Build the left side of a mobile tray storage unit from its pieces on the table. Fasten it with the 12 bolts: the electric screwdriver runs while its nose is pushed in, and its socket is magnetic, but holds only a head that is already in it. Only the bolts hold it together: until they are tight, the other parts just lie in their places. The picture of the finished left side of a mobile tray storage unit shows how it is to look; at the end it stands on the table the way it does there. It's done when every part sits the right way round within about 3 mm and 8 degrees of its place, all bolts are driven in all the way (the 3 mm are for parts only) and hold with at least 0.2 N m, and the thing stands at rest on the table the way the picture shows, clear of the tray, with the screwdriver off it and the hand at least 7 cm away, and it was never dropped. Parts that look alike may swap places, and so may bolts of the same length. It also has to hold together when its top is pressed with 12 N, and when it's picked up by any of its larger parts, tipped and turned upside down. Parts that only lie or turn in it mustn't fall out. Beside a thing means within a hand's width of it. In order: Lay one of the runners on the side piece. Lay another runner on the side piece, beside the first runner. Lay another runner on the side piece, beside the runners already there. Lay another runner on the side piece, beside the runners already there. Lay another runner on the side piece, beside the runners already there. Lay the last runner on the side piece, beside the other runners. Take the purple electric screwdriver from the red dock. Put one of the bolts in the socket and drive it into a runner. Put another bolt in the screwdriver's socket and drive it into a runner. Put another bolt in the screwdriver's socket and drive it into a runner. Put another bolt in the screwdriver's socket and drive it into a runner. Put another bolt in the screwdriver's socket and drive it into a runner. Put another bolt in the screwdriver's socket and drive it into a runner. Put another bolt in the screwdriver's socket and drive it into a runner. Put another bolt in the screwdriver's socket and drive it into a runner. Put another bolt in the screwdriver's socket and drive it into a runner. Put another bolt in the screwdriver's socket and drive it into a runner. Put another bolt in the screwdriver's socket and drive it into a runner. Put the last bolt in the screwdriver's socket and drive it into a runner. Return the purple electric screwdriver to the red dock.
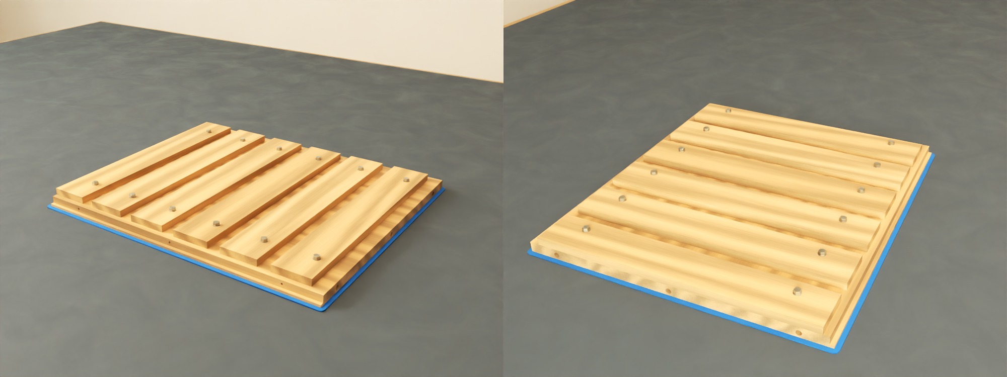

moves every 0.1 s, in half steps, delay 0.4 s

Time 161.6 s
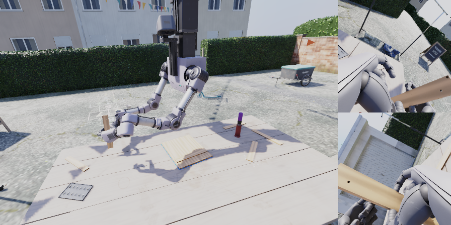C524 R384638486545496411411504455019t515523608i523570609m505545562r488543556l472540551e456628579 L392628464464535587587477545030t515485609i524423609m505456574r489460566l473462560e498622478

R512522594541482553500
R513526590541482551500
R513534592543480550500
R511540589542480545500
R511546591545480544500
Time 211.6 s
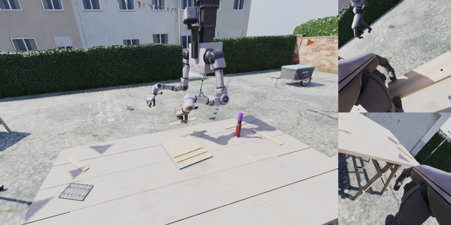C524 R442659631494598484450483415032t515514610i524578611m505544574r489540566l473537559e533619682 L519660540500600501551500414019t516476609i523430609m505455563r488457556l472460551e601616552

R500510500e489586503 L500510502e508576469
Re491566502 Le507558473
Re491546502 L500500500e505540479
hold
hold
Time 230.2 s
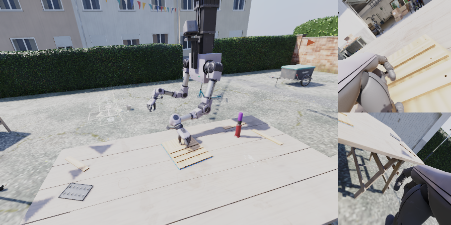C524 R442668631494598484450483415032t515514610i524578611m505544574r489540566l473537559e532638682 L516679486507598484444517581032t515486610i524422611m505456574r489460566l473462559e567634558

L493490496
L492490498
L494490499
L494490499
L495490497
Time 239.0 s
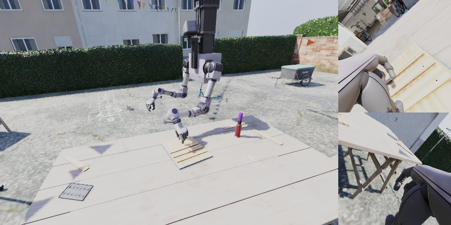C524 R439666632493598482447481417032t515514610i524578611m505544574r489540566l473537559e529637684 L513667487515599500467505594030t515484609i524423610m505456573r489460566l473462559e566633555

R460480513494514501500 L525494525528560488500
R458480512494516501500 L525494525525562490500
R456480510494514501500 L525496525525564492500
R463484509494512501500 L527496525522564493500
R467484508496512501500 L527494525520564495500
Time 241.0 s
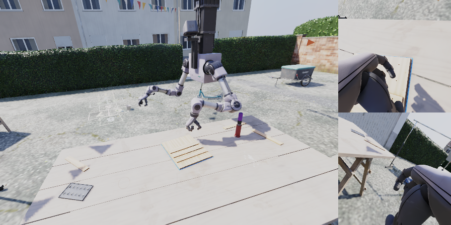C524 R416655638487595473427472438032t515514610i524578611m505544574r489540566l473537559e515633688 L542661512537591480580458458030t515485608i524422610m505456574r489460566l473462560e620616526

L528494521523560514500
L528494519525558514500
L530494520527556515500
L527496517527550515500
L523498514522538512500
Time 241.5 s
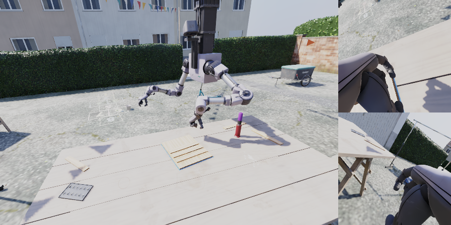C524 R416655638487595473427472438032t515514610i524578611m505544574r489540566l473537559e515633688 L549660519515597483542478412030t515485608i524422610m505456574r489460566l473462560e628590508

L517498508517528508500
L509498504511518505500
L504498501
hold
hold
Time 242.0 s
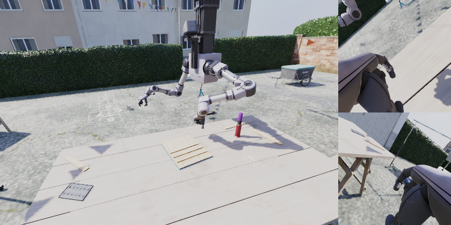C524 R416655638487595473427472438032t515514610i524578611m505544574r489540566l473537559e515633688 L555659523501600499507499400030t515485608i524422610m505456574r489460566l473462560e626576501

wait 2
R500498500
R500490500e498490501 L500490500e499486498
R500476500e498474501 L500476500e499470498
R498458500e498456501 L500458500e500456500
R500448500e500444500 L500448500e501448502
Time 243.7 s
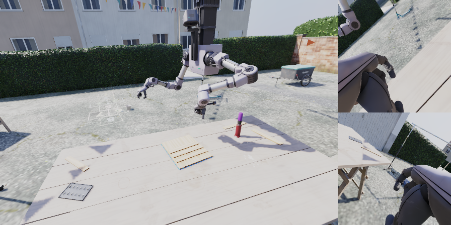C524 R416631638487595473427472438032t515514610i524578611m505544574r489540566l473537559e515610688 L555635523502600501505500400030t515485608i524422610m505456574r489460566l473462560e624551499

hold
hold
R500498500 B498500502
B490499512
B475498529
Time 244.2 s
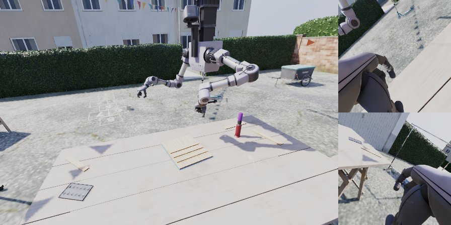C524 R416630638487595473427472438032t515514610i524578611m505544574r489540566l473537559e516608688 L555634523500600500505500400030t515485608i524422610m505456574r489460566l473462560e626551501

B459496547
R508504502 B448495559
B446494562
B453495554
L496500501500500502500 B466497540
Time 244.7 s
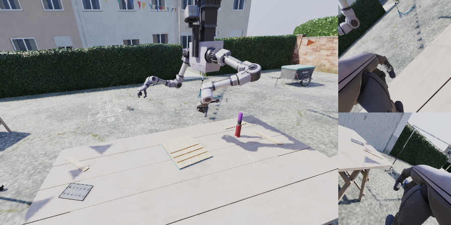C524 R421629633488595472430472434032t515514610i524578611m505544574r489540566l473537559e519608688 L566634525500600500511500401030t515485608i524422610m505456574r489460566l473462560e643551509

B482499522
B490500513
L495498497 B483503521
B467505539
B453507555
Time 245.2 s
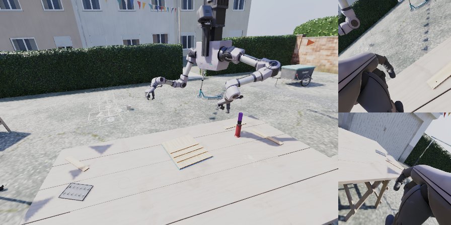C524 R445630616494596471444473422032t515514610i524578611m505544574r489540566l473537559e529608688 L607634538500600500529500404030t516485608i524422610m505456574r489460566l473462560e681549532

R509506504500500498500 B448507561
B451507558
B460506548
R500500500 B475504530
hold
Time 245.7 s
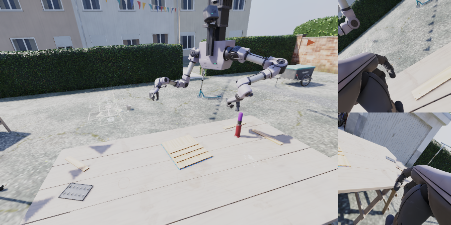C524 R463630604498595470454473416032t515514610i524578611m505544574r489540566l473537559e539608685 L634634546500600500541500409030t516485608i524422610m505456574r489460566l473462560e712549553

hold
hold
hold
hold
hold
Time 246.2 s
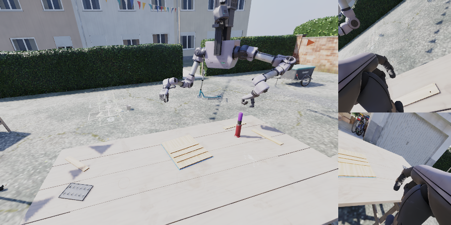C524 R481630595501595470464473411032t515514610i524578611m505544574r489540566l473537559e546608685 L658634558499600500551500414030t516485608i524422610m505456574r489460566l473462560e731549569

hold
hold
hold
hold
hold
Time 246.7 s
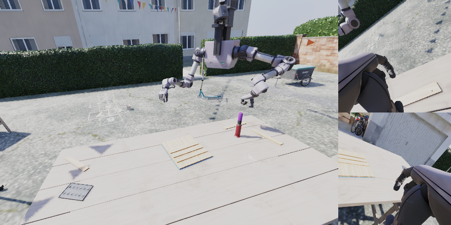C524 R481630595501595470464473411032t515514610i524578611m505544574r489540566l473537559e546608685 L657634557500600500551500414030t516485608i524422610m505456574r489460566l473462560e730549569

R500504500 L500504500
R500514500e500514500 L500514500e500514500
R500530500e500530500 L500528500e499524496
R500544500e500548500 L500544500e499538494
R500552500e500556500 L500554500e500552498
R500560500e500564500 L500562500e499560498
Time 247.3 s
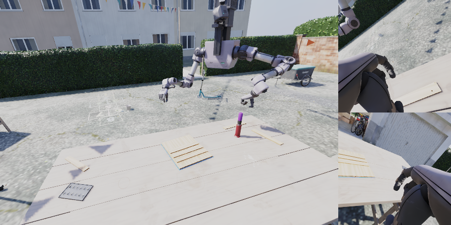C524 R481631595501595470464473411032t515514610i524578611m505544574r489540566l473537559e546608685 L658635558499600500551500414030t516485608i524422610m505456574r489460566l473462560e730551570

R500566500e498572500 L500566500e499564496
R500560500e496574499 L498562500e498558489
R500554500e496574501 L496556499e497552485
R500542500e494566501 L496546499e497538479
R500528500e494554501 L497532497e497522479
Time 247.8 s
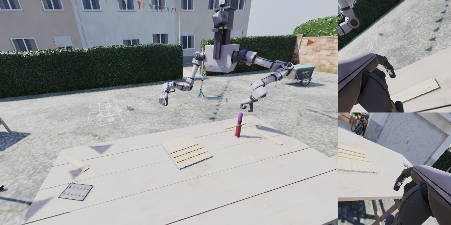C524 R481644595501595470464473411032t515514610i524578611m505544574r489540566l473537559e546621685 L658648558499600500552500414030t516485608i524422610m505456574r489460566l473462560e731565571

Re494534501 Le497508481
hold
hold
hold
hold
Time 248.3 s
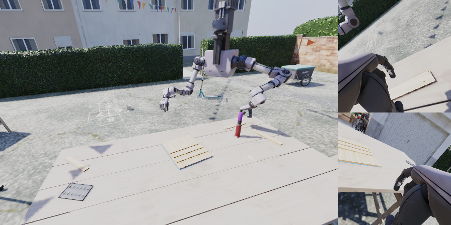C524 R481655595501595470464473411032t515514610i524578611m505544574r489540566l473537559e546633685 L658659557499600500551500414030t516485608i524422610m505456574r489460566l473462560e730574569

hold
hold
L500504500
L502514500
L502526500
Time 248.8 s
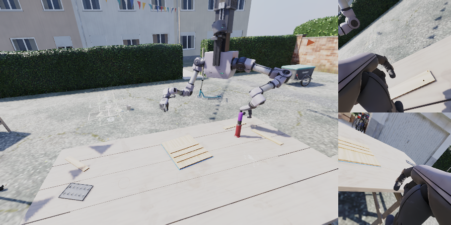C524 R481655595501595470464473411032t515514610i524578611m505544574r489540566l473537559e546633685 L658659557500600500551500414030t516485608i524422610m505456574r489460566l473462560e730574569

L502538499
L500542500
L500540500
L500532500498500500500
L500518498
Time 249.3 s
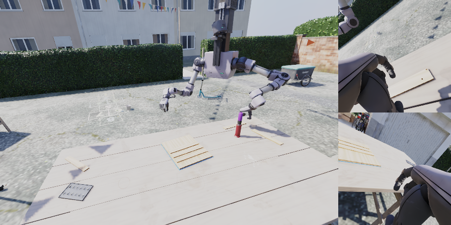C524 R481655595501595470464473411032t515514610i524578611m505544574r489540566l473537559e546633685 L658664557499600500551501414030t516485608i524422610m505456574r489460566l473462560e730585575

hold
hold
hold
hold
hold
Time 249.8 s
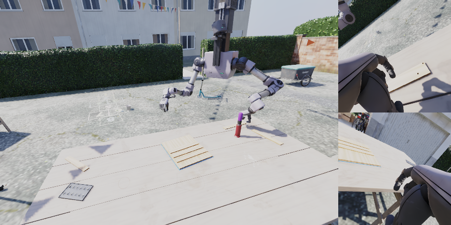C524 R481655595501595470464473411032t515514610i524578611m505544574r489540566l473537559e546633685 L658670557500600500551500414030t516485608i524422610m505456574r489460566l473462560e727597582

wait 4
L497504505
L489510512
L478522521
L470530530
L465538533
L465542533
L473538526
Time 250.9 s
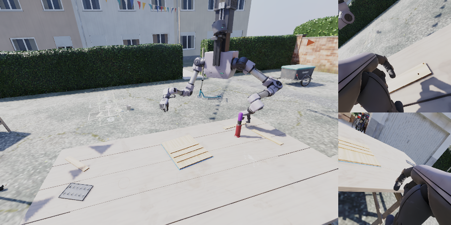C524 R481655595501595470464473411032t515514610i524578611m505544574r489540566l473537559e546633685 L656672559499600500551500414030t516485608i524422610m505456574r489460566l473462560e725603586

L483530520
L493522511
L499514504
hold
hold
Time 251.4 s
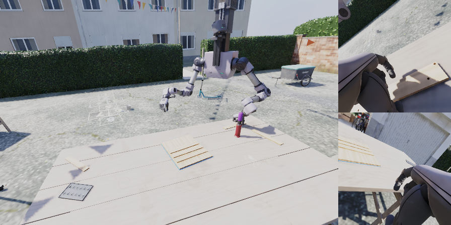C524 R481655595501595470464473411032t515514610i524578611m505544574r489540566l473537559e546633685 L649682567499600500551500414030t516485608i524422610m505456574r489460566l473462560e714620600

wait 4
L500504500
L498506500
L498506500
L500506500
L500506500
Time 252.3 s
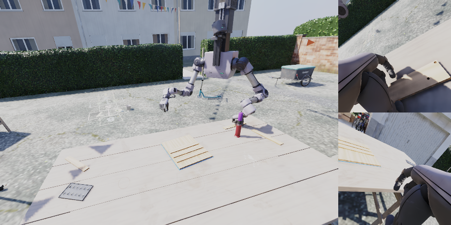C524 R481655595501595470464473411032t515514610i524578611m505544574r489540566l473537559e546633685 L649684567500600500551500414030t516485608i524422610m505456574r489460566l473462560e712622602

L500506500
L500508500
L500500500
hold
hold
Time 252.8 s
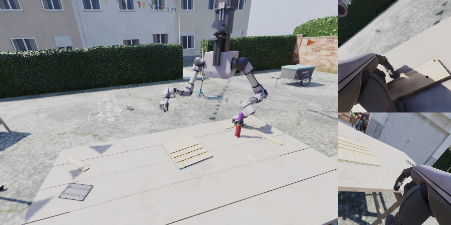C524 R481655595501595470464473411032t515514610i524578611m505544574r489540566l473537559e546633685 L648685567499600500551500414030t516485608i524423610m505456574r489460566l473462560e711623603

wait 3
Lt500498500i500502500
Ll500500499
L500502500t500494499i499506498m500500498r500500498l500500498
Lt501488498i499512496m500500497r500500497l500500497
Lt501482496i499516494m500500497r500500497
Lt501485496i499513495m500500497r500500497l500500498
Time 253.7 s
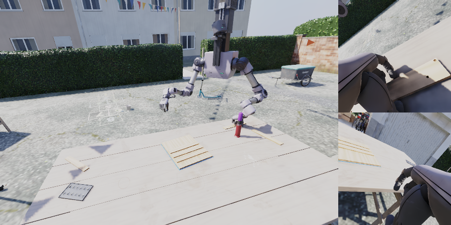C524 R481655595501595470464473411032t515514610i524578611m505544574r489540566l473537559e546633685 L648685567500600500551500414028t516483608i524424610m505456574r489460566l473462560e711623603

Lt501485496i499513495m500500497r500500497l500500498
Li499514495m500500497l500500498
Lm500500497r500500497l500500498
L500496502m500500497l500500498
L500490502t501485495m500500497r500499497l500499498
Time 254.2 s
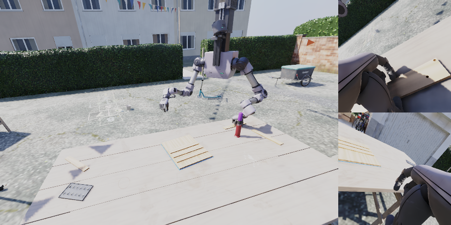C524 R481655595501595470464473411032t515514610i524578611m505544574r489540566l473537559e546633685 L649685567500600499551500414019t516477608i523429608m505456570r489460562l473462556e711623603

L500484500m500500497l500499498
L500478500i499515494m500500497r500499498l500499498
L500468500m500499498r500499498
L500460500r500499499l500499499
L502456499m500499499r500499499l500499499
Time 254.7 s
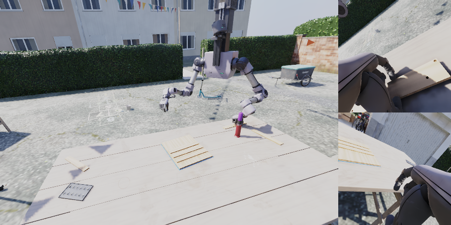C524 R481655595501595470464473411032t515514610i524578611m505544574r489540566l473537559e546633685 L648684567500600499551500414018t515476608i523430609m505456565r488459558l473462553e712622602

L500456498t503485494
L500456500l500499499
L500464502
L500480502
L500494500
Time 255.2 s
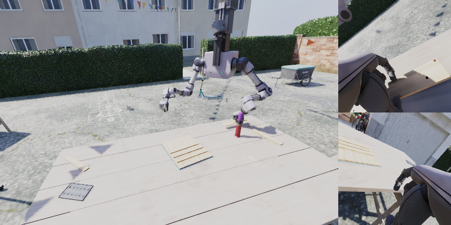C524 R481655595501595470464473411032t515514610i524578611m505544574r489540566l473537559e546633685 L649674567500600499551500414019t515476609i523430609m505455563r488457556l472460551e719614595

hold
hold
hold
hold
hold
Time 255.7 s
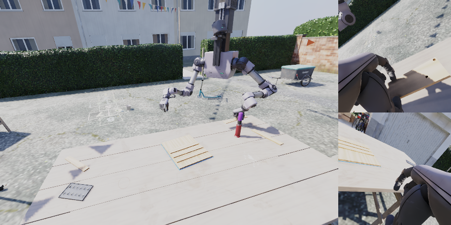C524 R481655595501595470464473411032t515514610i524578611m505544574r489540566l473537559e546633685 L649669567500600500551500414019t515476609i523430609m505455563r488457556l472460550e723609591

hold
hold
hold
hold
hold
hold
hold
hold
hold
hold
hold
hold
Li499515493
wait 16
Lt503485494
hold
hold
hold
hold
L500498500
R500494500 L500494500
R500484500e500484500 L500484500e498488501
R500472500e500470500 L500472500e495476503
R500462500e502458500 L500460500e495464503
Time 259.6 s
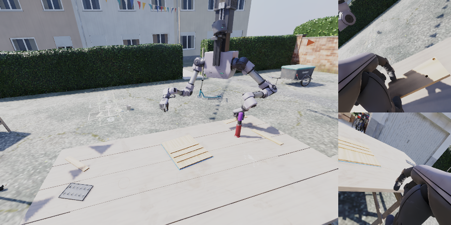C524 R481655595501595470464473411032t515514610i524578611m505544574r489540566l473537559e546633685 L649669567500600500551500414019t516476609i523430609m505455563r488457556l472460550e723609591

R500452500e500450500 L500452500e498452501
R500442500e500440500 L500442500e498444501
R500434500e500432500 L500434500e498434501
R500432500e502424500 L500430498e497430505
R500426500e504412499 L502426499e493424511
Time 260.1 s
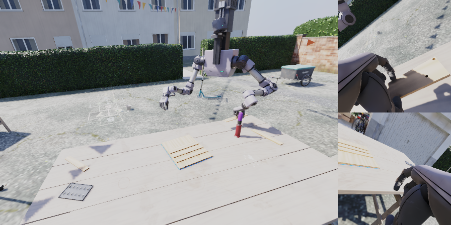C524 R481647595501595470464473411032t515514610i524578611m505544574r489540566l473537559e546625685 L648661568500600500551500414019t516476609i523430609m505455563r488457556l472460550e723601591

R500426500e506402499 L502424499e489422518
R500430500e510394500 L504426501501500502500e485422527
R500430500e512386501 L504426499e481422535
R500436500e516384502 L504432499e477428544
R500442500e517384504 L504440499e476434550
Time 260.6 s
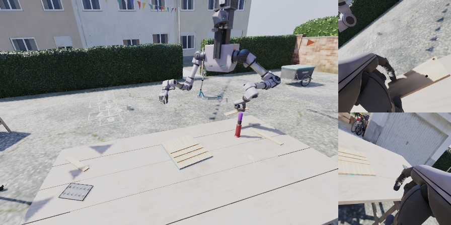C524 R481629595502595470464473411032t515514610i524578611m505544574r489540566l473537559e544612684 L648643568501600499551499414019t516476609i523430609m505455563r488457556l472460550e725584587

R500456500e522390503 L504452499e474444555
R500466500e522400503 L506460499e474454555
R500478500e521414505 L507472498e475466553
Re519432505 Le476478550
R502498500e516450504 Le480488540
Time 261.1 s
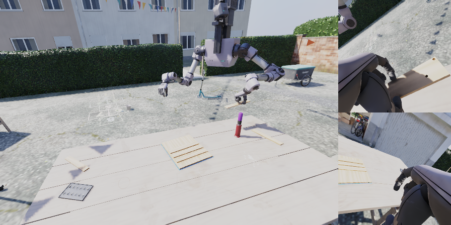C524 R481613595502595470464473411032t515514610i524578611m505544574r489540566l473537559e543599684 L648627568502600500550499413019t516476609i523430609m505455563r488457556l472460550e726569585

Re512468501 L502498500e485494529
hold
hold
hold
hold
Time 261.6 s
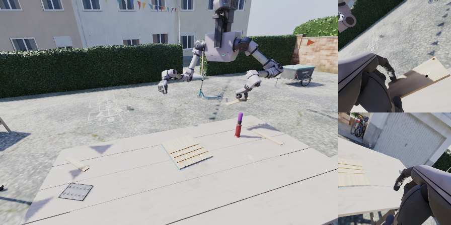C524 R481610595502595470464473411032t515514610i524578611m505544574r489540566l473537559e546588685 L649624568500600500551500414019t516476609i523430609m505455563r488457556l472460550e722564591

B503503509
B508508524
B515515543
B520521557
B522524565
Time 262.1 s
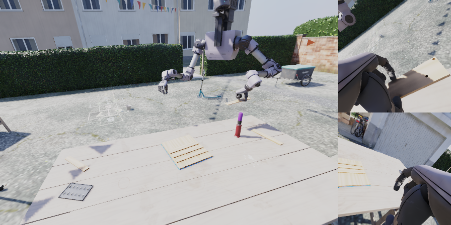C524 R481610595501595470464473411032t515514610i524578611m505544574r489540566l473537559e546588684 L649624568500600500551500414019t516476609i523430609m505455563r488457556l472460550e723564592

B522524566
B520522561
B516518550
B511512533
B505505516
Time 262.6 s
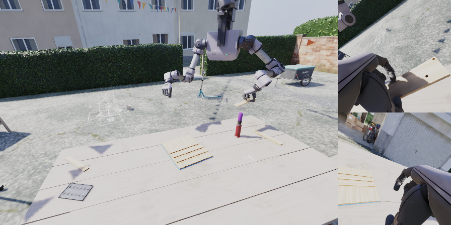C524 R501610552507595471483473405032t515514610i524578611m505544574r489540566l473537559e546588653 L670624559500600500567500426019t516476609i523430609m505455563r488457556l472460550e737564598

B505502512
B510505524
B519510543
B525514558
B529516565
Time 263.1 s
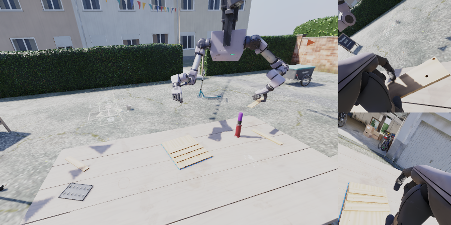C524 R515610531510596472493473404032t515514610i524578611m505544574r489540566l473537559e548588636 L682624557500600500575500434019t516476608i523430609m505455563r488457556l472460550e745564603

B529516565
B526515560
B520512548
B514508532
B506503513
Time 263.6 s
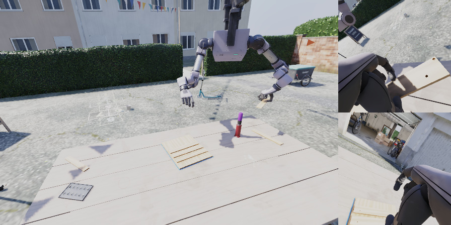C524 R538610500515595475511473404032t515514610i524578611m505544574r489540566l473537559e553588606 L698624555500600500586500448019t516476608i523430609m505455563r488457556l472460550e753564612

hold
hold
hold
Lt503486495
hold
